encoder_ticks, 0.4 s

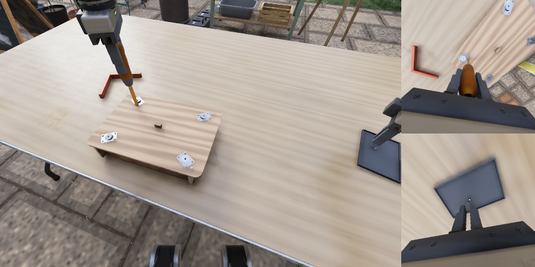R joints 59 77 -68 85 -96 82 142, 410 -495 39, 0 0 -100, -71 70 0, 10. L joints 98 36 -88 80 -84 98 -35, 517 191 200, 0 -1 -100, -99 -17 0, 30. Torso joints 333. Base. Head 0 52. Camera 114 0 439, 62 0 -79, 0 -100 0
2725,2927,1275,3015,956,2981,3659,10,3167,2453,1052,2955,1090,3162,1644,30,333,0,0,2048,2048,2639

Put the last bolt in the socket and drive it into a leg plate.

2721,2920,1287,3011,953,2988,3899,10,3158,2455,1047,2958,1085,3151,1643,0,333,0,0,2048,2047,2639
